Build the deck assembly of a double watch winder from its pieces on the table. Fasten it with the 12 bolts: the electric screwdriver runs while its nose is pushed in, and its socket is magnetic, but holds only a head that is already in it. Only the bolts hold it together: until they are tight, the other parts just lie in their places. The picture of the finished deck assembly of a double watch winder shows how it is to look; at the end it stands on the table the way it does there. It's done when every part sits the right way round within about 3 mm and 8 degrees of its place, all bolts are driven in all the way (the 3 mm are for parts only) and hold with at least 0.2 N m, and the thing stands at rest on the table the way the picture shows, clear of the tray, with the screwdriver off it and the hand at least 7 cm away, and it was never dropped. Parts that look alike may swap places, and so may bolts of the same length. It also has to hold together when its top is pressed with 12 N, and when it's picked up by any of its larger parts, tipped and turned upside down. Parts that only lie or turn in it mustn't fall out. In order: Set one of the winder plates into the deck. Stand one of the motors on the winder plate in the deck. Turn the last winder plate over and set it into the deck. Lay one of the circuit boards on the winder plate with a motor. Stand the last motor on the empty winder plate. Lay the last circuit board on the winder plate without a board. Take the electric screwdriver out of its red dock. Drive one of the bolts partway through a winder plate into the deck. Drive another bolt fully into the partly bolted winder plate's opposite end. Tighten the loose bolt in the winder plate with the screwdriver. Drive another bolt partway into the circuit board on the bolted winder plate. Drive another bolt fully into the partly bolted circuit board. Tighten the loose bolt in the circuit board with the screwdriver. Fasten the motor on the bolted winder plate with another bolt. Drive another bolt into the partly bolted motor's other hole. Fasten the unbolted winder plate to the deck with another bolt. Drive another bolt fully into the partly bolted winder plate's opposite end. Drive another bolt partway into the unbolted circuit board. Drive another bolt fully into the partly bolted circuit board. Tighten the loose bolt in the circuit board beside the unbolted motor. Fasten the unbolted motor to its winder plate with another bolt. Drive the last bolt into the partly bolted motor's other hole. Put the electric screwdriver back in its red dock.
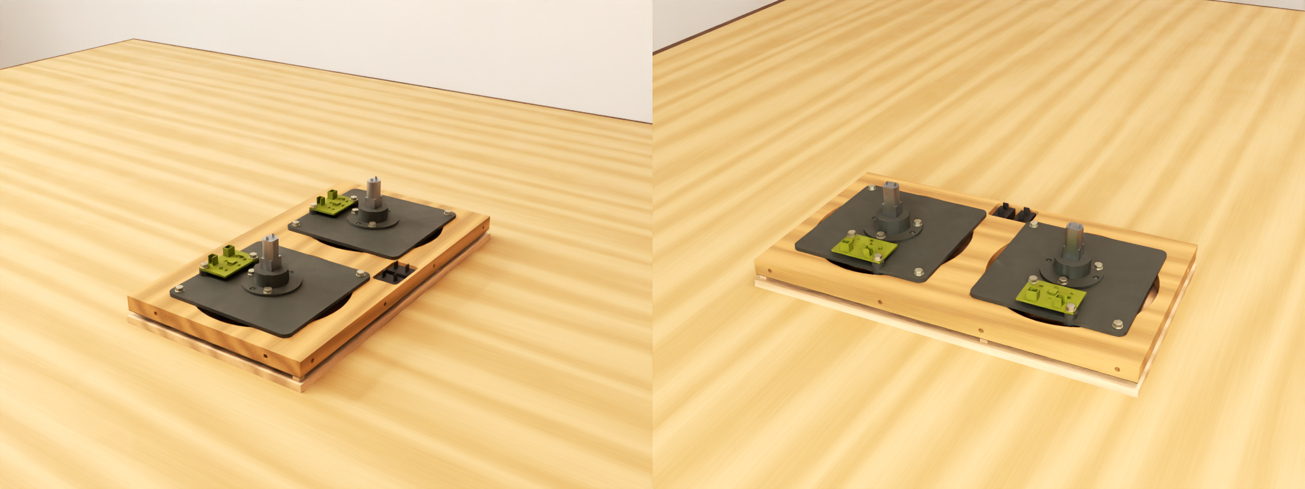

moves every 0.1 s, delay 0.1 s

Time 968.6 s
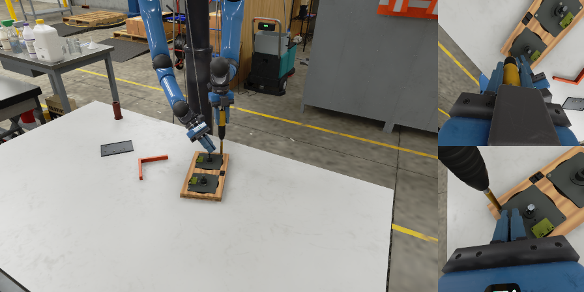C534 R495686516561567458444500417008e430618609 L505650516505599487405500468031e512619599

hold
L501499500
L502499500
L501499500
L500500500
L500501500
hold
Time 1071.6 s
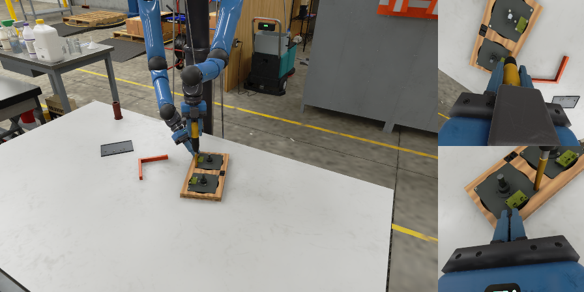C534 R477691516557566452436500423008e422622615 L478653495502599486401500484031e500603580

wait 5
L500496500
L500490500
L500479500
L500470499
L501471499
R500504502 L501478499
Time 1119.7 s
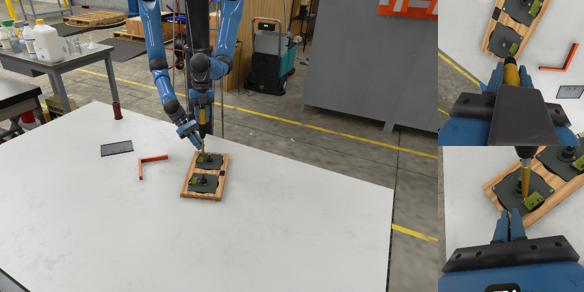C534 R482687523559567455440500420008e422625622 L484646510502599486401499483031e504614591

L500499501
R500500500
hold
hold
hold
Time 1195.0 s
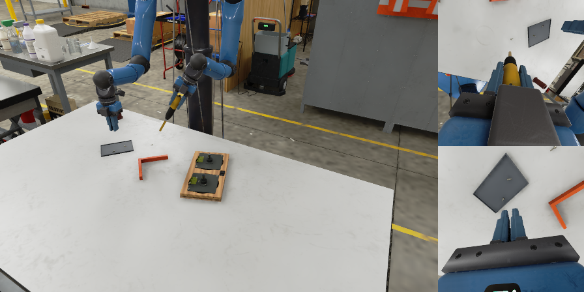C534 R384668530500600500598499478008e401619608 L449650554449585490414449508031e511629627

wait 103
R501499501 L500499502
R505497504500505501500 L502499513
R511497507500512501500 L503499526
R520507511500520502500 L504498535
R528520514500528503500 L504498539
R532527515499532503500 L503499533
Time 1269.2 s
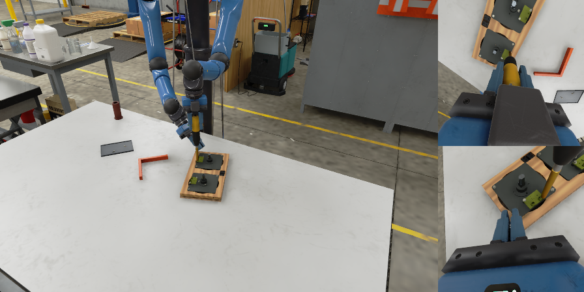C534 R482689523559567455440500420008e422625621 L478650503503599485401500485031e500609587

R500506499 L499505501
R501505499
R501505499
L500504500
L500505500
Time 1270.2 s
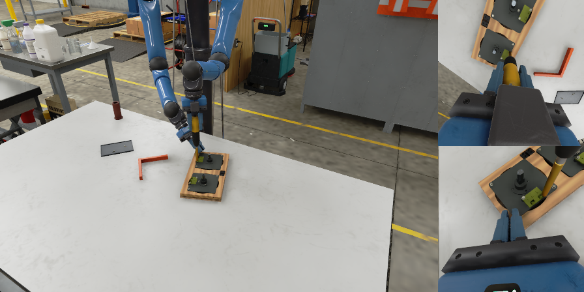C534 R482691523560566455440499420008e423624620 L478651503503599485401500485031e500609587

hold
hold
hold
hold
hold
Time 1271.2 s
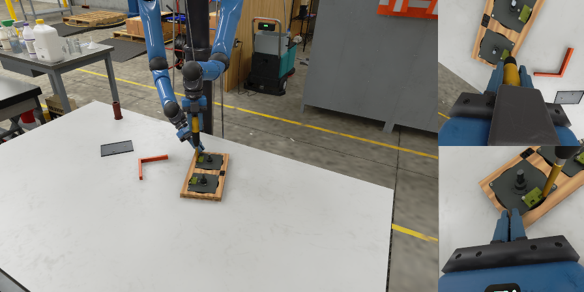C534 R482691523560566455440499420008e423624620 L478651503503599485401500485031e500609587

hold
hold
hold
hold
hold
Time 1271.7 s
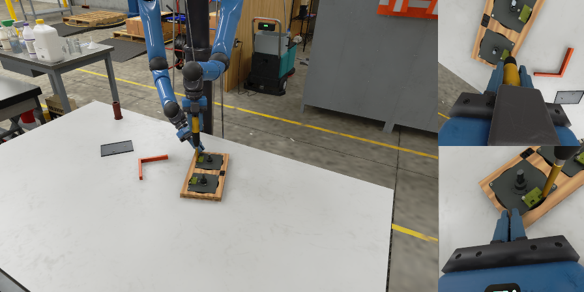C534 R482691523560566455440499420008e423624620 L478651503502599485401500485031e501609587

hold
hold
hold
L500505501
hold
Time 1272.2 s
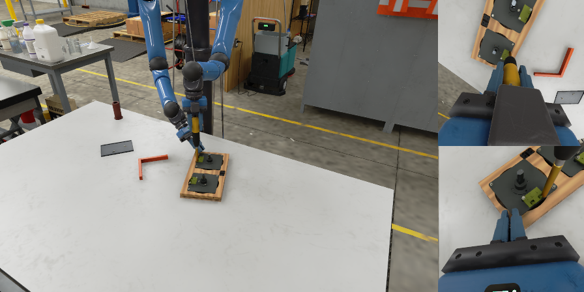C534 R482691523560566455440499420008e423624620 L478651503502599485401500485031e501609587

hold
L500504500
hold
hold
hold
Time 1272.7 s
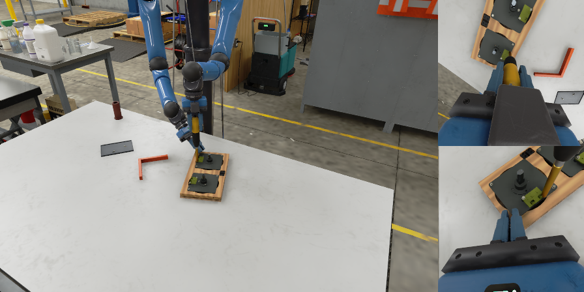C534 R482691523560566455440499420008e423624620 L478652503503599485401500485031e501610587

hold
hold
hold
hold
hold
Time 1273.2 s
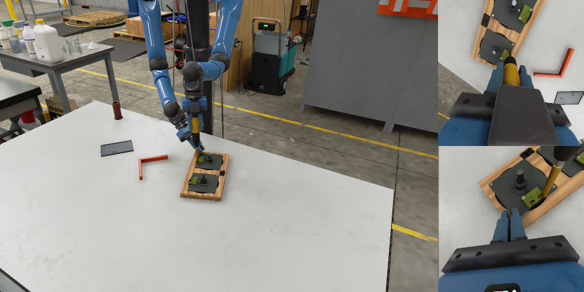C534 R482691523560566455440499420008e423624620 L478652503503599485401500485031e501610587

hold
hold
hold
hold
L500503500
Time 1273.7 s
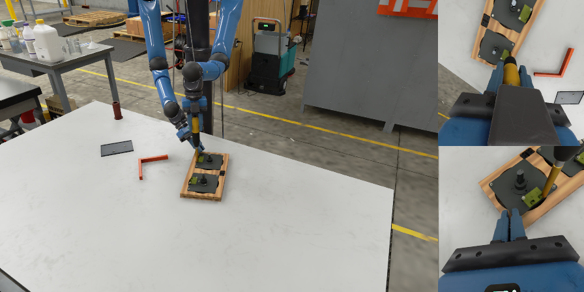C534 R482691523560566455440499420008e423624620 L478652503503599485401500485031e501610587

L500501500
L501500500
L501500500
L500500500
L500500500
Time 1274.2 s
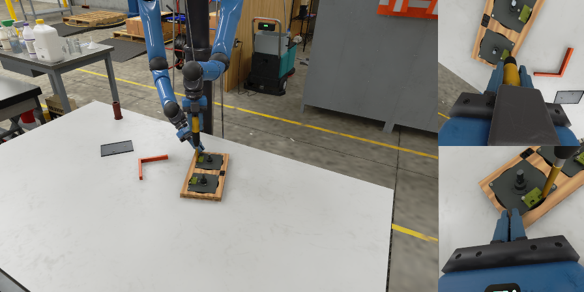C534 R482691522560566455440500420008e423624620 L478651503502599485401500485031e501610587

hold
hold
hold
hold
hold
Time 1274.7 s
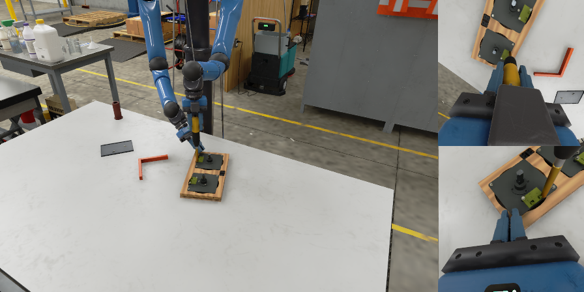C534 R482691522560566455440499420008e423624620 L478651503502599485401500485031e501609587

hold
hold
hold
hold
hold
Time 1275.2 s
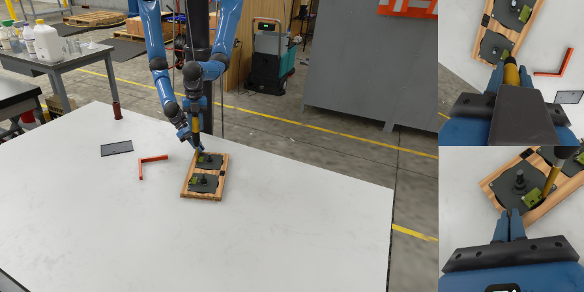C534 R482691522560566455440499420008e423624620 L478651503502599485401500485031e501609587

hold
hold
hold
hold
hold
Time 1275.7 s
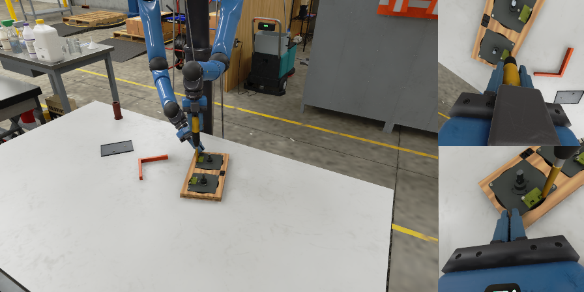C534 R482691522560566455440499420008e423624620 L478651503502599485401500485031e501609587

hold
hold
hold
L500498500
L500493500
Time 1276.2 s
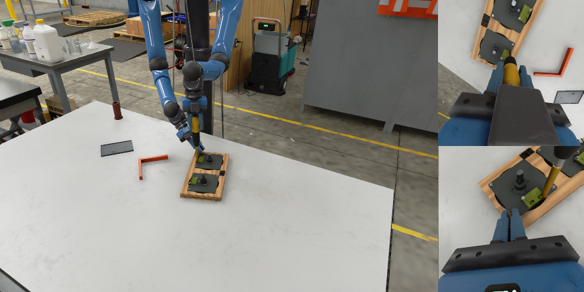C534 R482691522560566455440499420008e423624620 L478651503502599485401500485031e501609587

L501486500
L504479504501499500500
L507479509
L510488512500499500500
R500504503 L512497513500499500500
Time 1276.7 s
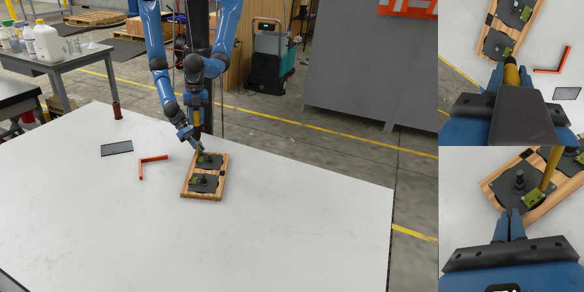C534 R482691522560566455440499420008e423624620 L480643506502599486401500484031e502610588

R500497503 L510500511500499500500
R500489503 L506500508500499500500
R500487500 L503501505
R499492501 L502502504
L501503502
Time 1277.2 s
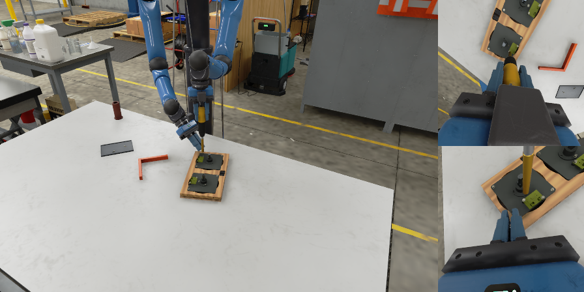C534 R482688523559567455440500420008e422625622 L484644510502599486401500483031e504613591

L501503501
R500500500 L500502501
L500501500
hold
hold
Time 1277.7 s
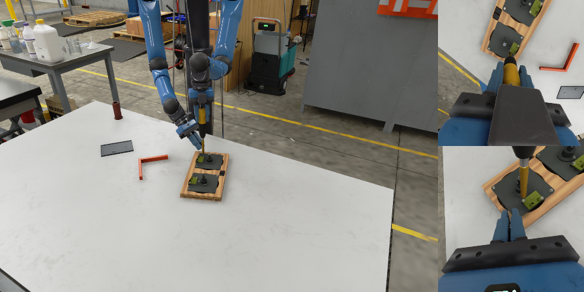C534 R482687523559567455440500420008e422625622 L484646511503599486401500483031e504614592

hold
hold
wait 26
R500504500 L500502500
R500510500 L500506500
R500510500 L500507501
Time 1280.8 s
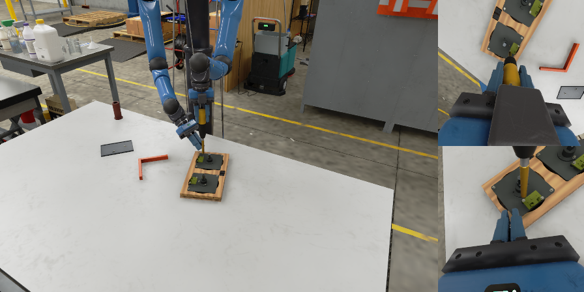C534 R482688523559567455440500420008e422625621 L484647511503599486401500483031e504614592

R501506500 L500506501
R501504500 L500505501
R500504500 L500503501
R500504501500500500500 L500502500
L500502499
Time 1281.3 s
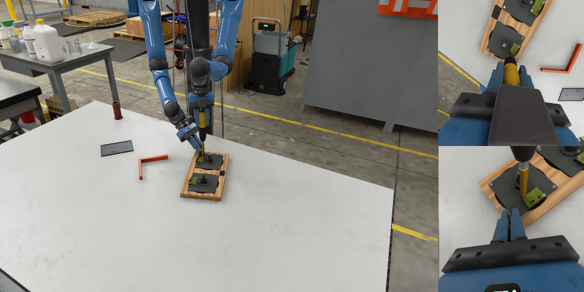C534 R482691522559567455440500420008e423624620 L484650511503599486401500483031e504615593

L500501498
L500501498
hold
L502501499
L502501501
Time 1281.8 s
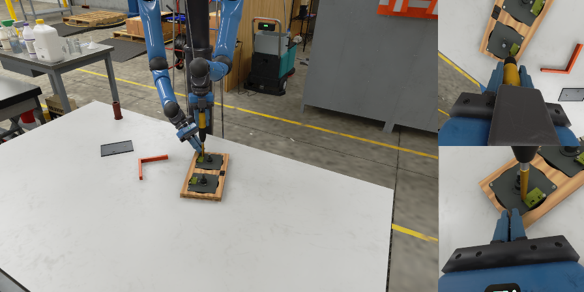C534 R482691522560566455440500420008e423624620 L484650511503599486401500483031e504614592

L501501502
L500501502
L498501501
L498501500
L498501498
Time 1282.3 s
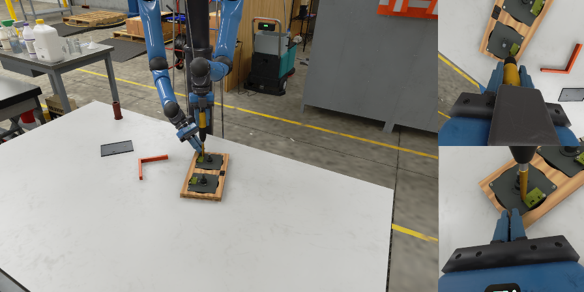C534 R482691522560566455440499420008e423624620 L484650511502599485402500483031e504615594

L500501498
L501501499
hold
L501502500
hold
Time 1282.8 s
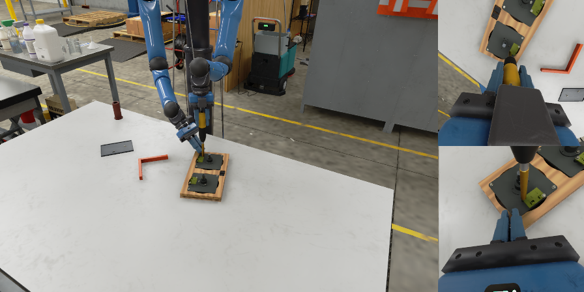C534 R482691522560566455440499420008e423624620 L484650511503599486401500483031e504615593

hold
hold
hold
hold
hold
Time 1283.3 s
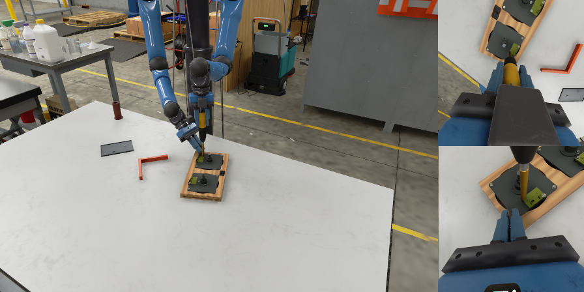C534 R482691523560566455440500420008e423624620 L484650511502599485401500483031e504615593

L500502500
L500504500
L500506500
L500506500
L500506500
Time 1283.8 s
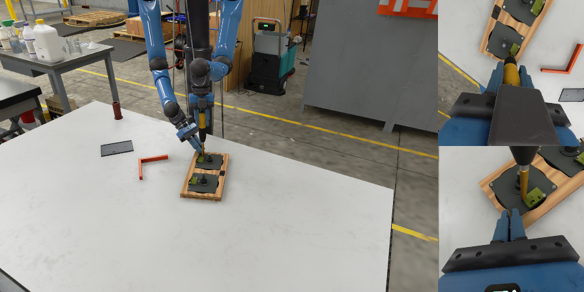C534 R482691523560566455440499420008e423624620 L484651511502599485401500483031e504615594

hold
hold
L500504500
hold
L500505500
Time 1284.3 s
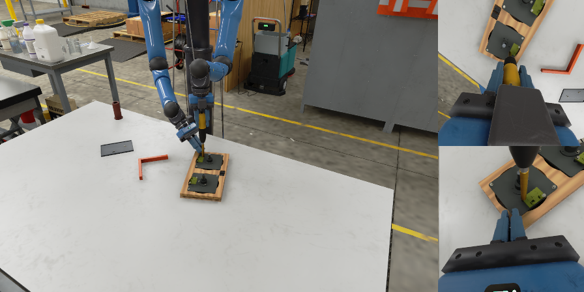C534 R482691523560566455440499420008e423624620 L484651511503599485402500483031e504615594

hold
hold
hold
hold
hold
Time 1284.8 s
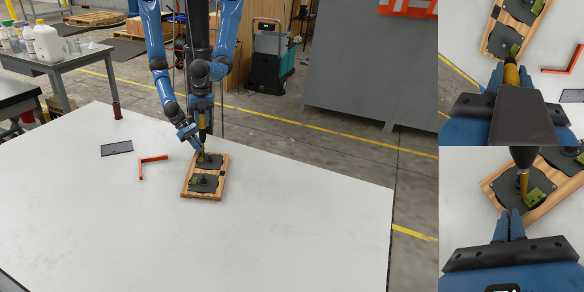C534 R482691523560566455440499420007e423624620 L484652511503599485402500483031e504615594

hold
hold
L500505500
hold
hold
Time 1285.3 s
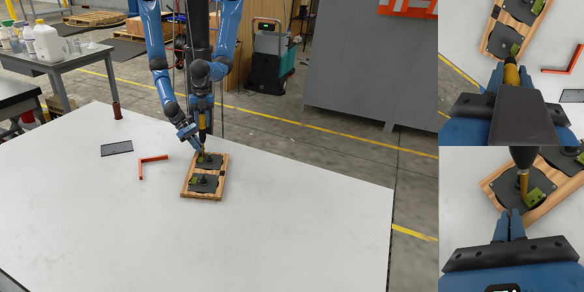C534 R482691523560566455440499420008e423624620 L484652511503599485402500483031e504615594

hold
hold
hold
hold
hold
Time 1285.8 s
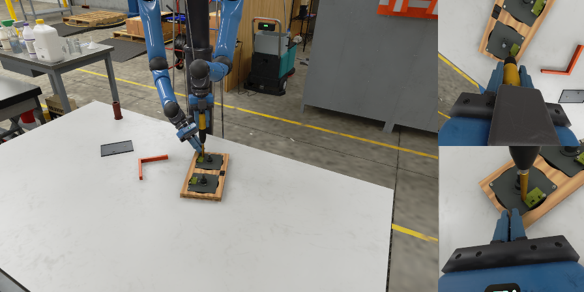C534 R482691523560566455440499420008e423624620 L484652511503599485402500482031e504615594

L500504500501500500500
hold
hold
hold
hold
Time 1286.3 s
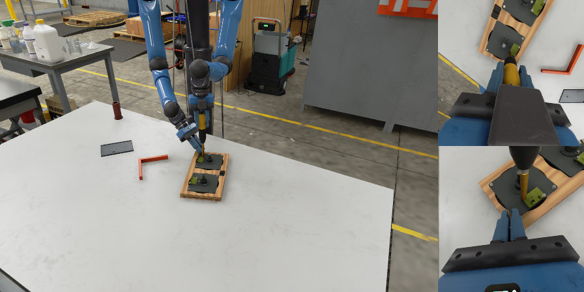C534 R482691523560566455440499420008e423624620 L484652511503599485402500482031e504615594

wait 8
L500503500
L500501500
L500500500
L501500499
hold
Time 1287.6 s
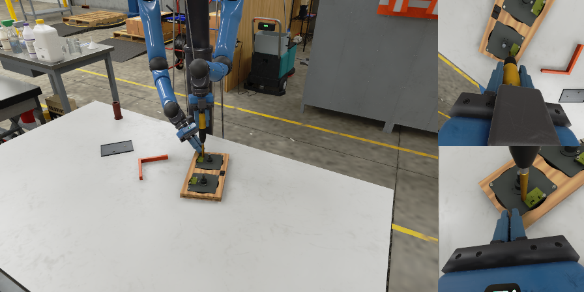C534 R482691523560566455440500420008e423624620 L484651511503599485402500482031e504615594

hold
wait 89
L500499500
L501493500
L501484499
L501472500
